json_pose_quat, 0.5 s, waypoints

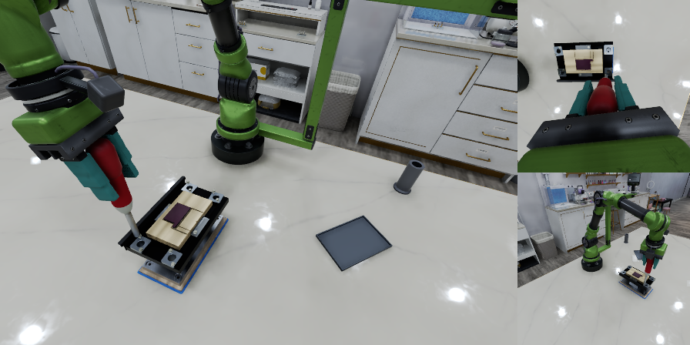R 436 18 237, -4 23 -97, 99 17 -1, 38. Camera 607 294 500, -70 -25 -67, -38 92 6
{"arm": {"position": [0.436, 0.018, 0.237], "rotation": [0.091, -0.641, -0.759, -0.073], "gripper": 0.038}}

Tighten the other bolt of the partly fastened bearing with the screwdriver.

{"arm": {"position": [0.436, 0.020, 0.231], "rotation": [0.094, -0.640, -0.759, -0.075], "gripper": 0.000}}
